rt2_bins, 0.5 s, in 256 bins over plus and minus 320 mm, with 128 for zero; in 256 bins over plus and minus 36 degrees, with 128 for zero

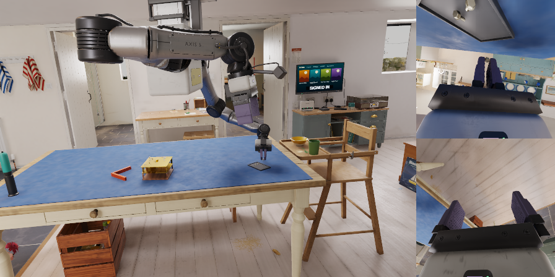R 330 -499 453, 17 -3 -98, -17 -99 0, 94. L 391 270 69, -3 -74 -68, 100 -3 0, 8. Base. Camera 345 -1217 587, -17 95 -26, 99 16 -5

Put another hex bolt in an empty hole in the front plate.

0 128 128 128 128 128 128 0 128 129 155 188 126 128 255 128 128 128
